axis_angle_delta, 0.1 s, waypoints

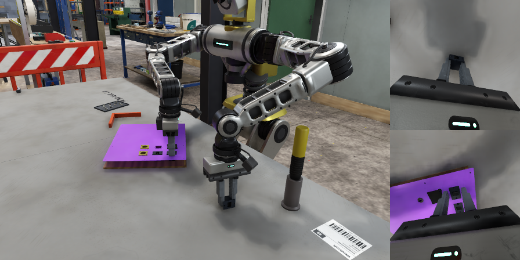R 422 147 44, -1 1 -100, 51 86 0, 30. L 416 429 17, 1 8 -100, 97 -24 -1, 21. Base. Camera 836 921 485, -50 -77 -39, -84 55 0

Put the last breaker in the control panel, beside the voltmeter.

right position: -0.1 -0.5 2.3; rotation: 0.01 -0.81 -0.58 0.1
left position: -0.1 -0.3 2.2; rotation: -0.36 0.93 -0.12 0.2; gripper: 1.1
base: 0.0 0.0 0.0
